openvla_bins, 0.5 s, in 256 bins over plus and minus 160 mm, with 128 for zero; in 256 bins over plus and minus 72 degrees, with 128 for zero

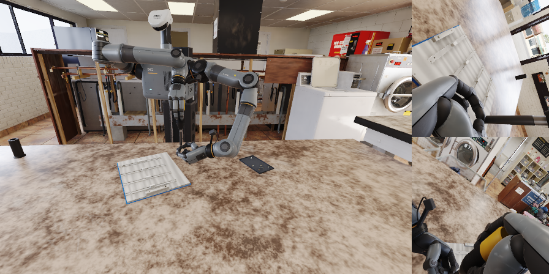R -109 -94 823, -1 94 34, -6 34 -94, 27, tips 17 27 123, 26 70 124, 6 69 123, -14 42 56. L -116 48 881, -69 -32 65, 64 -69 33, 0, tips 17 -39 107, 24 -51 109, 6 -44 70, -13 -41 62. Base. Camera 1245, 2 -92 -38

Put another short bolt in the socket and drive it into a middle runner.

127 129 128 128 125 127 30 128 128 128 128 128 128 128 128 128 128 128 128 128 128 128 128 128 128 0 128 128 128 128 128 128 128 128 128 128 128 128 128 128 128
